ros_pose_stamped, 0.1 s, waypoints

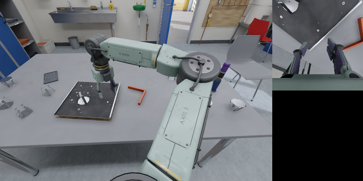R 702 127 133, 1 1 -100, 60 -80 0, 61. Base. Camera 240 -4 555, 74 -3 -67, -4 -100 0
pose: {position: {x: 0.7022, y: 0.1266, z: 0.1332}, orientation: {x: -0.949, y: -0.316, z: -0.004, w: 0.004}}
gripper: {position: 0.0606}
base: {forward: 0.0000, left: 0.0000, turn_left: 0.000}

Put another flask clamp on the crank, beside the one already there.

pose: {position: {x: 0.6830, y: 0.0526, z: 0.1327}, orientation: {x: -0.948, y: -0.318, z: -0.001, w: 0.004}}
